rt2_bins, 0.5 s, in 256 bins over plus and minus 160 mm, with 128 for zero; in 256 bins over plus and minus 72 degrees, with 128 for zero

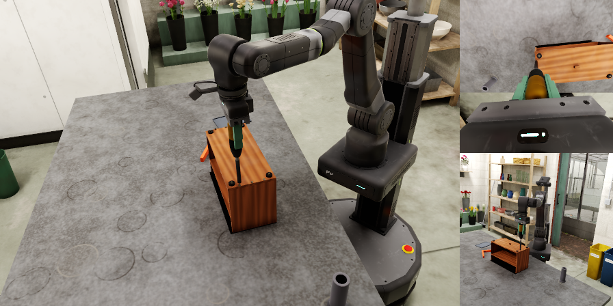R 617 -91 333, 0 0 -100, -53 -85 0, 32. Base. Camera 1167 478 867, -55 -60 -59, -69 72 -8

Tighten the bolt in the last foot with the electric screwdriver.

0 125 129 128 128 127 135 255 128 128 128
